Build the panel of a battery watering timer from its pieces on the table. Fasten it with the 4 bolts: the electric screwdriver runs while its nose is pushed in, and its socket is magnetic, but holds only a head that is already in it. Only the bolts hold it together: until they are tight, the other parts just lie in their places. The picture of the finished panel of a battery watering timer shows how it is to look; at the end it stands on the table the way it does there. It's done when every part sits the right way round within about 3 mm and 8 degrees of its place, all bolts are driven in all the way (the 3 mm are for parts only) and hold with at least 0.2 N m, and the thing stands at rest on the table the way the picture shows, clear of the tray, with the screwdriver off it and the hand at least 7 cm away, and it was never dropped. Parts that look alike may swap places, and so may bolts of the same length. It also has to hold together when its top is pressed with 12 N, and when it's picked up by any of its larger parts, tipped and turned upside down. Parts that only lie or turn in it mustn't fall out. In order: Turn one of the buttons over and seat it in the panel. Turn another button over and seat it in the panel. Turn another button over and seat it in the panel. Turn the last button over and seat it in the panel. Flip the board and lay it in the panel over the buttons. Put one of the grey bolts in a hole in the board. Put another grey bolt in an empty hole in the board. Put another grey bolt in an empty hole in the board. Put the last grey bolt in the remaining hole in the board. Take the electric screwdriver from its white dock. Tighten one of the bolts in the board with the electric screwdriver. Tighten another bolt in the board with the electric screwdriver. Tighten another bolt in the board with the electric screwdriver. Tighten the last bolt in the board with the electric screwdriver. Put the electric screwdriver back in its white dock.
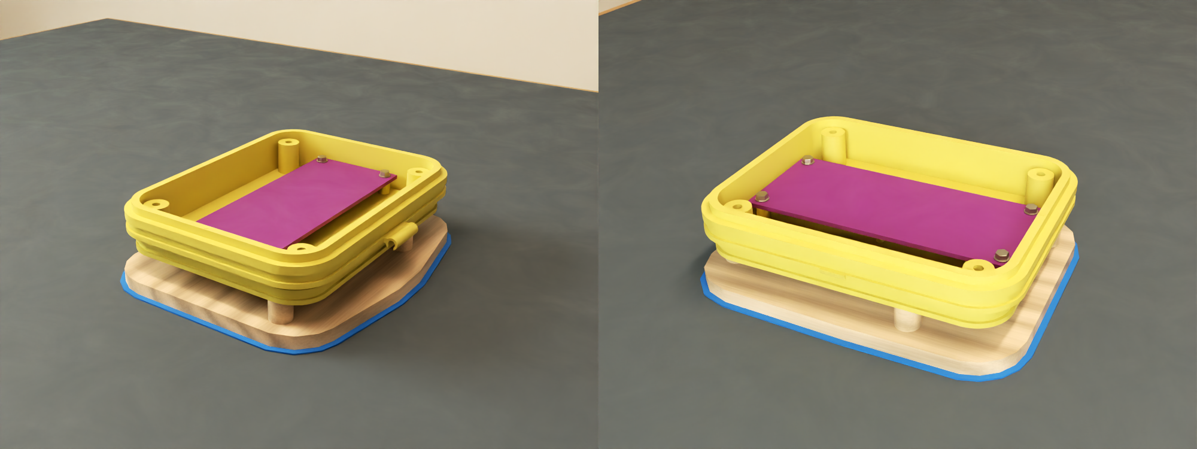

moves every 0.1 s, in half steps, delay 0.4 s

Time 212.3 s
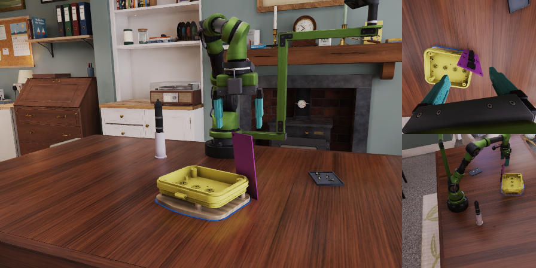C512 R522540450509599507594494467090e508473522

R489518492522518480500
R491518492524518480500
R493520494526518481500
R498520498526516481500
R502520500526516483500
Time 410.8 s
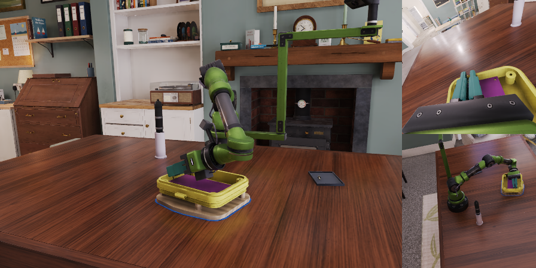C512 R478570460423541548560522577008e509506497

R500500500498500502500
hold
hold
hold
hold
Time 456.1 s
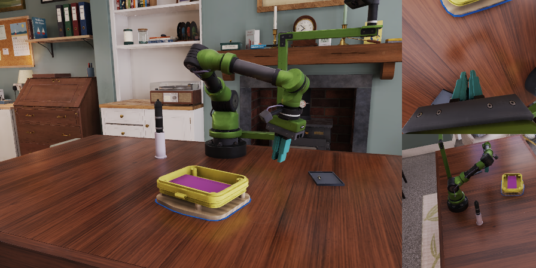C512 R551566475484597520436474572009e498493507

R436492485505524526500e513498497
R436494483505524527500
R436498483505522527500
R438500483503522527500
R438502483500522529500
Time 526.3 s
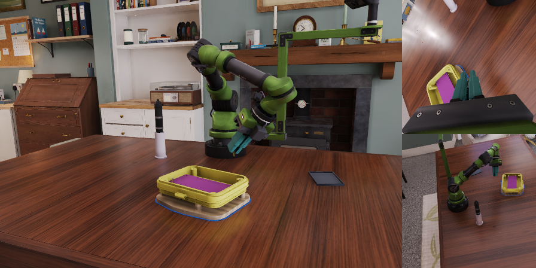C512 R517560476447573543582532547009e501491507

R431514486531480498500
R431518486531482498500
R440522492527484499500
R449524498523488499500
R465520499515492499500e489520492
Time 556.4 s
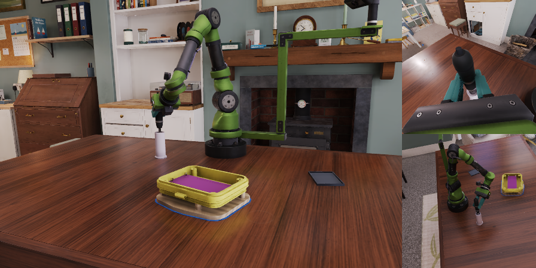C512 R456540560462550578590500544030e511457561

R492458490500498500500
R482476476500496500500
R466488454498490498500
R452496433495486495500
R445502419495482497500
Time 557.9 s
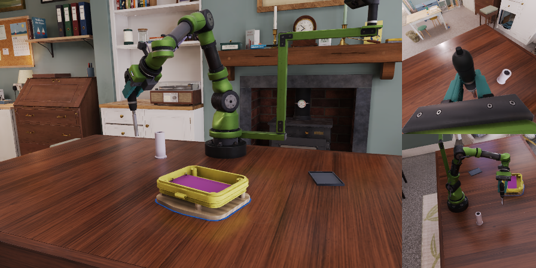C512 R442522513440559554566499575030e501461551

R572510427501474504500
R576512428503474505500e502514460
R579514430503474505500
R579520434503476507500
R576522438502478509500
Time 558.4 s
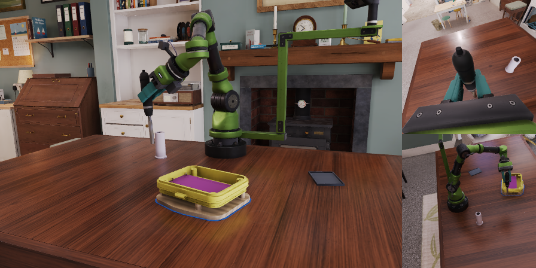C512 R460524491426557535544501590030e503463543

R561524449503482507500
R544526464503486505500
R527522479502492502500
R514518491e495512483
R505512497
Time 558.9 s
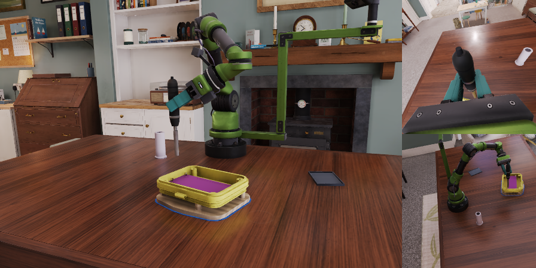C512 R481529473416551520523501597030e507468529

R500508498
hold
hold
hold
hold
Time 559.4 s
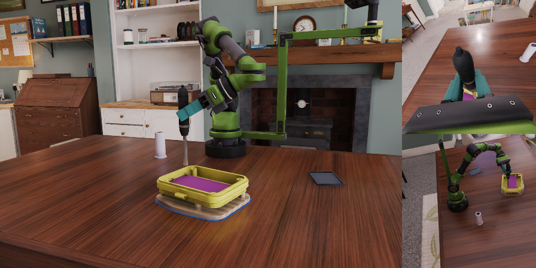C512 R485534470415550517520500598030e507471525

hold
hold
R500498500500498502500
hold
R502498500500500500500
hold
R500500500
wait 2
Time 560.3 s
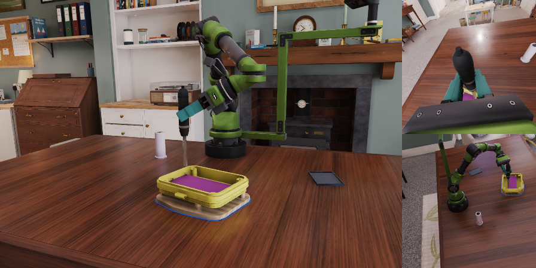C512 R485534470415550517519500598030e507471525

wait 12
R502502500
R502508498
R502514500
R500518500
R498516500
R500512500
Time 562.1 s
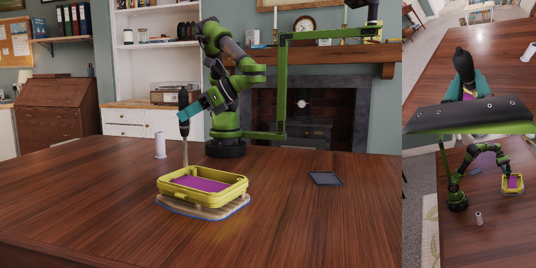C512 R485535470415550517519500598030e507471524

R500508500
R500506500
hold
hold
R500504500
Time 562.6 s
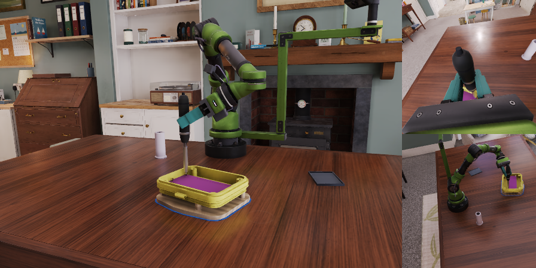C512 R485539470415550517519500598030e506473523

R500504498
hold
hold
hold
hold
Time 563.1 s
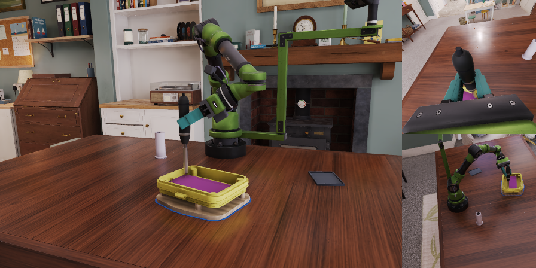C512 R485539470415550517520500598030e506473522

hold
R498504502
hold
hold
R500502500
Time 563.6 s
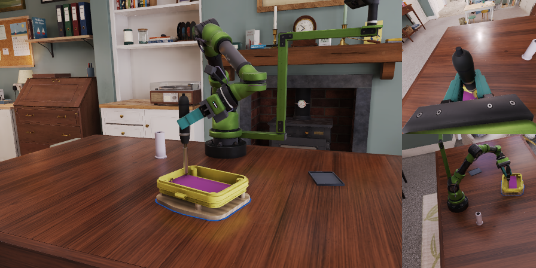C512 R485539470415550517520500598030e506473522

hold
R500504500
hold
R500506500
hold
R500506502
R500506502
hold
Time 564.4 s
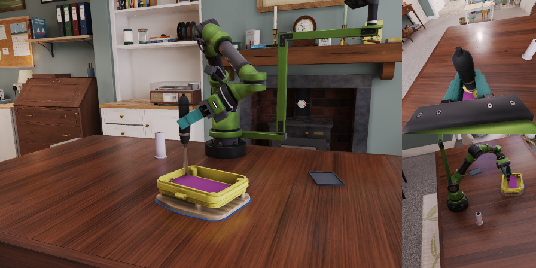C512 R485539470415550517519500598030e506473522

R500504502
hold
hold
hold
R500504502
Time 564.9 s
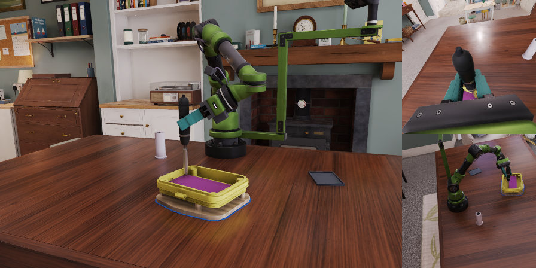C512 R485540470415550516519501598030e506473522

hold
R500506502
hold
R500504502
hold
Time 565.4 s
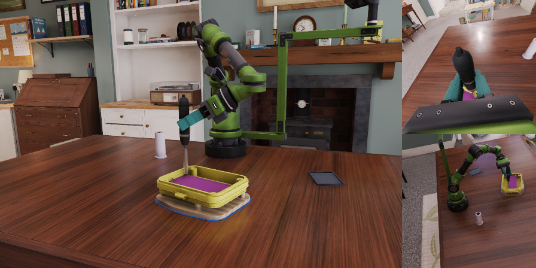C512 R485540470415550516519501598030e506473522

hold
hold
hold
hold
hold
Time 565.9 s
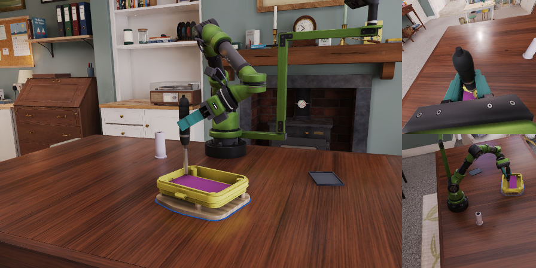C512 R485540470415550516519501598030e506473522

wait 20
Re647468520
hold
R499500504
R497502505
R500508502
R500508502
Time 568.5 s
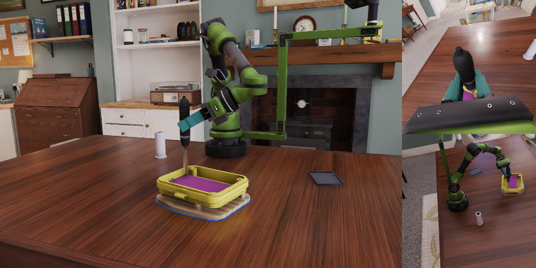C512 R486541470414548516518500598030e517471523

hold
hold
hold
hold
hold
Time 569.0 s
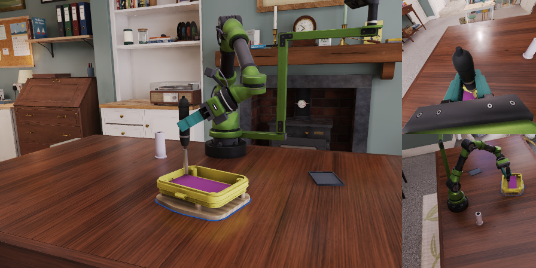C512 R485541470415550516519501598030e524469525

hold
hold
hold
hold
hold
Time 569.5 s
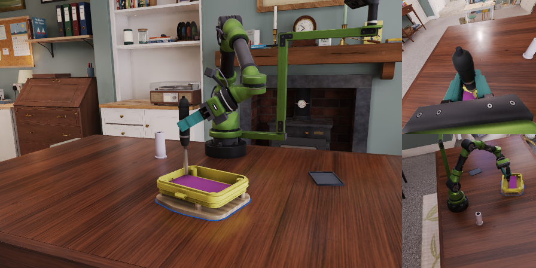C512 R485541470415550516519501598030e524469525

hold
R500506500
hold
hold
R502506502
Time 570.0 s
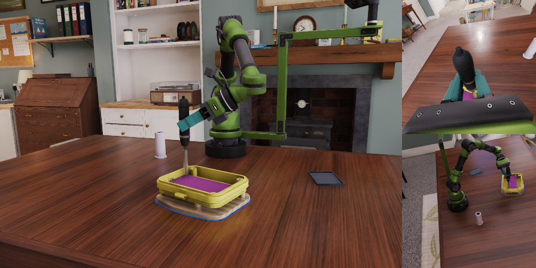C512 R485541470415550516519501598030e524469525

hold
hold
hold
hold
hold
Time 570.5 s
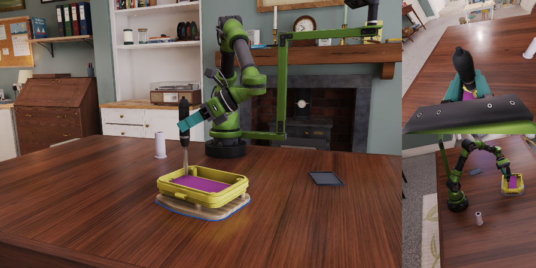C512 R485541470415549516519501598030e524469524

hold
Re528500502
hold
hold
R500504502
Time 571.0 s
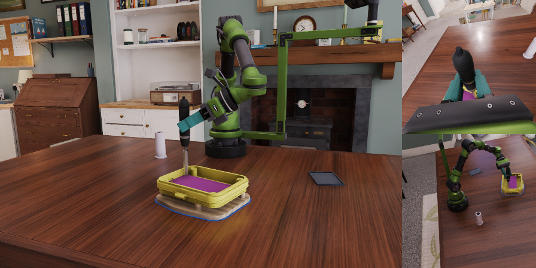C512 R485541470415549516519501598030e524470524

R500506502
hold
hold
hold
hold
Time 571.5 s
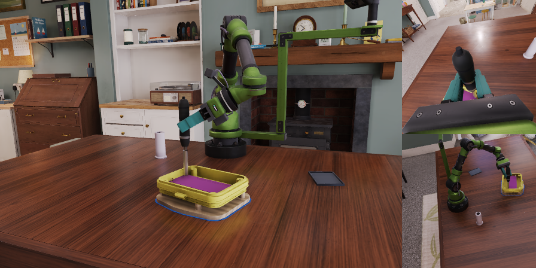C512 R485542470415550516519501598030e528469525

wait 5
Re511502498
hold
hold
hold
hold
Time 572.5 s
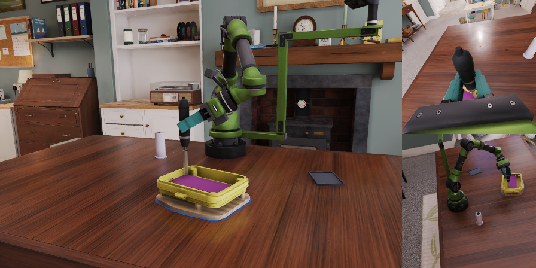C512 R485542470415550516519501598030e529469525

hold
hold
hold
hold
hold
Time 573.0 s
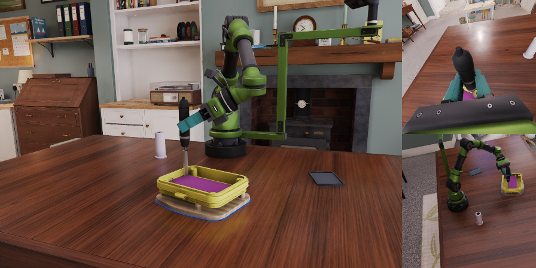C512 R485542470415550516519501598030e529470525

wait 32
R500500502
R500490502
R500480502
R502468502
R507464493
R515464477
R528468453
R543478431
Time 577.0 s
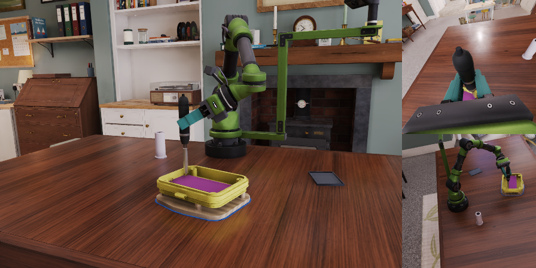C512 R485538470415550517519500598030e529468527

R551488421
R552494415
R552502413
R550508416
R543514427
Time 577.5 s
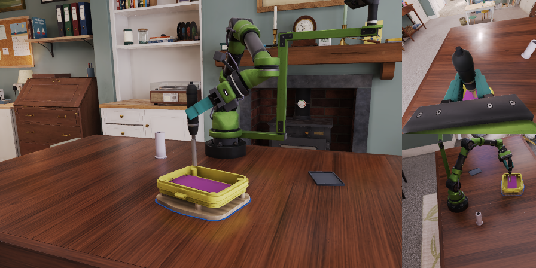C512 R494531456415550517520500598030e534475519

R534518446
R521518466
R509518484
R503514495
R500508498
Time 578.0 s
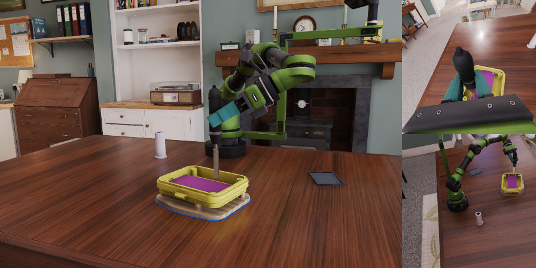C512 R507534436415550517520500598030e543498502

R500504500
hold
hold
hold
hold
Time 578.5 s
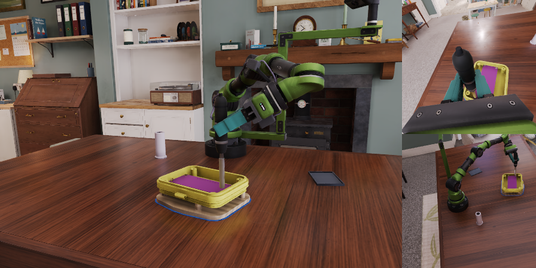C512 R509537433415550517519500598030e543503500

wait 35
R498502498
R498506498
R498508500
R500508500502500502500
R500506498
R500504498500500500500
hold
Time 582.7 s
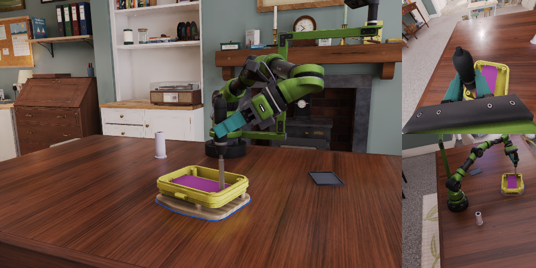C512 R508538433415550517519500598030e543503500

R500502500
R500500500
R502500500
hold
R502500498
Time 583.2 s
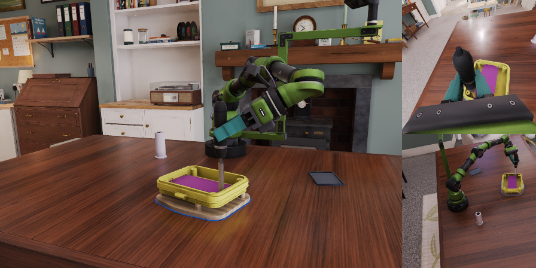C512 R508540433415550517520500598030e543504499

hold
R502500500
hold
R500500500
hold
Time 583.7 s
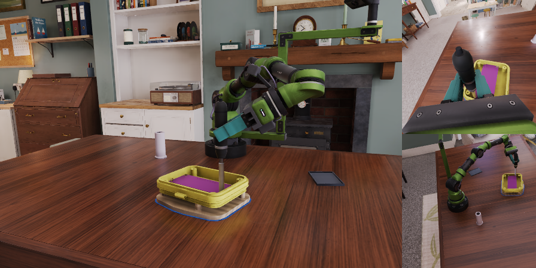C512 R509540433415549517520500598030e543505499

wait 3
R500502500
R500504502
R500506502
hold
R500506502
R502508502
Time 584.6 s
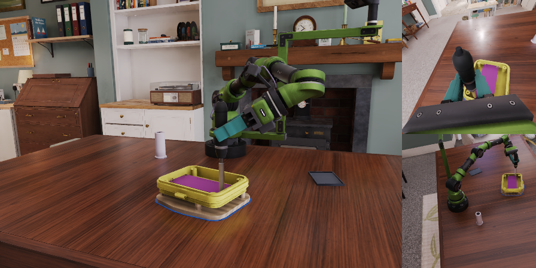C512 R509540433415549517519500598030e543504499

hold
hold
R500508502
hold
hold
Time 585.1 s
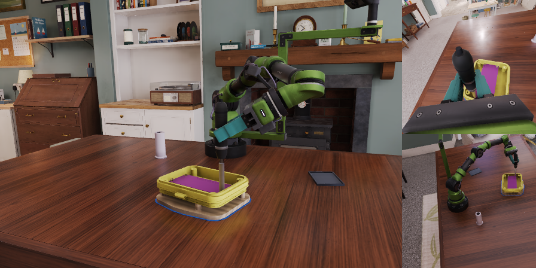C512 R509540433415549516519501598030e544504500

hold
R499508504
hold
R500508502
hold
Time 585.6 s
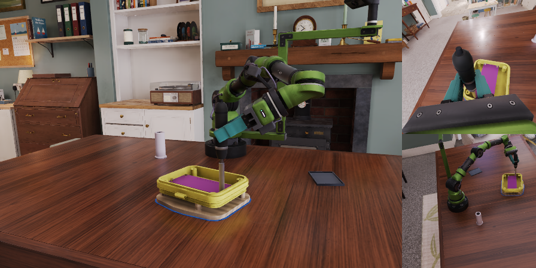C512 R509540433415549516519501598030e544504500

hold
hold
R500508502
hold
hold
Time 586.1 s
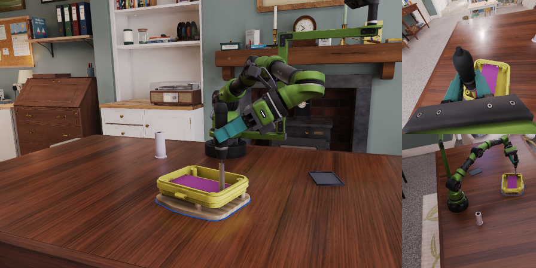C512 R509541433415549516519501598030e544503500

R500508502
hold
hold
R500508502
hold
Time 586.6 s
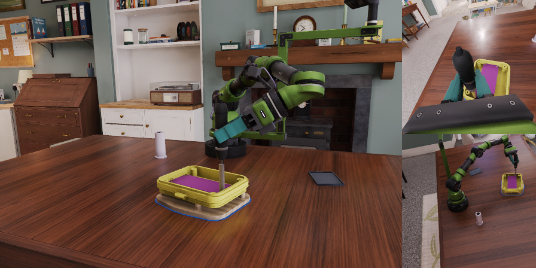C512 R509541433415549516519501598030e544503500

hold
R500508502
hold
R500508502
hold
